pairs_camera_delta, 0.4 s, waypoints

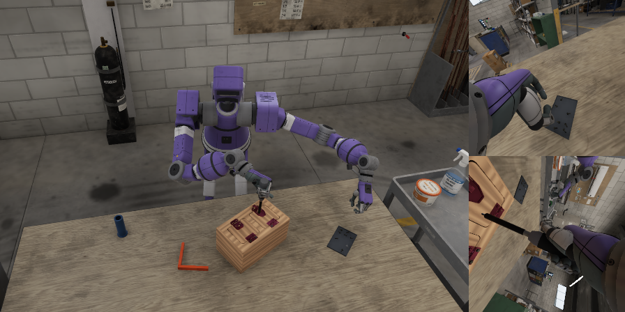R 121 187 1419, 11 91 -40, 98 -3 19, 0, tips 65 96 78, 21 30 72, 6 27 61, -11 25 58. L 538 242 1616, -31 76 58, -14 -64 76, 7, tips 17 -31 106, 18 -62 107, 7 -43 74, -10 -40 66. Base. Camera 1386, 3 -76 -64

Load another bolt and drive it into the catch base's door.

R: position x=+71 y=+7 z=+3 rotation rx=-5.1 ry=-5.7 rz=-6.7 thumb thumb_x=+0 thumb_y=-1 thumb_z=+2 index index_x=+0 index_y=+0 index_z=-5 middle middle_x=-1 middle_y=+3 middle_z=-2 ring ring_x=+0 ring_y=+3 ring_z=-6 | L: position x=+18 y=+67 z=+57 rotation rx=+0.2 ry=-0.5 rz=-1.4 grip=-1 thumb thumb_x=+0 thumb_y=+0 thumb_z=+0 index index_x=+0 index_y=+0 index_z=+0 middle middle_x=+0 middle_y=+0 middle_z=+0 ring ring_x=+0 ring_y=+0 ring_z=+0 | base forward=+0 left=+0 turn_left=+0.0
